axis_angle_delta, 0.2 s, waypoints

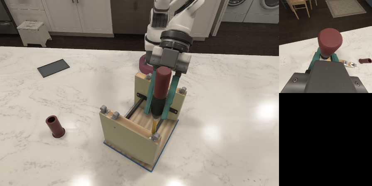R 558 -50 305, 63 -23 -74, -34 -94 0, 29. Camera 796 -96 610, -69 2 -72, -1 100 4

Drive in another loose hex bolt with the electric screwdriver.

position: -0.2 0.0 -0.5; rotation: -0.42 -0.03 -0.91 0.5; gripper: 0.0
